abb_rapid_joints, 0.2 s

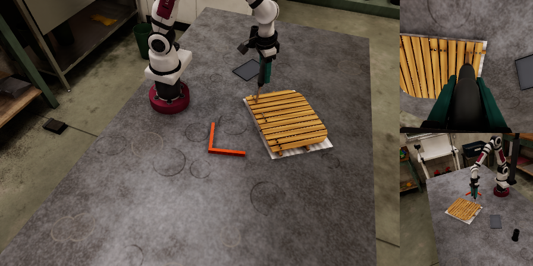R joints -12 13 119 -4 43 -39, 357 97 169, 16 11 -98, -57 82 0, 34. Camera 403 -648 745, -23 56 -79, 93 38 0
MoveAbsJ [-12.4,13.5,119.1,-4.2,43.1,-39.2], vmax, fine, tool0;
g_MoveTo 34.5;

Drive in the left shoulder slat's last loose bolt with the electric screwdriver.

MoveAbsJ [-12.4,13.9,119.4,-4.0,42.4,-39.0], vmax, fine, tool0;
g_MoveTo 24.5;
